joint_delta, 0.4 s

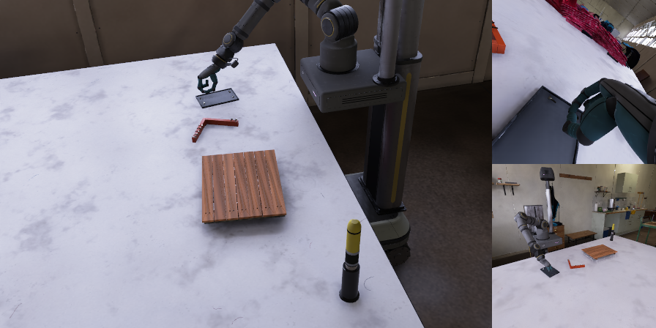R joints 67 62 46 102 13 3 -63, 535 -133 784, 10 21 -97, 99 6 12, 0, tips 15 33 90, 17 43 92, 6 38 53. Torso joints 535. Base. Camera 641 1726 1802, -10 -80 -59, -98 17 -6

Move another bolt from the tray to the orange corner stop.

R500480501505506509509501t501503499i500496497m500500500 B500500500
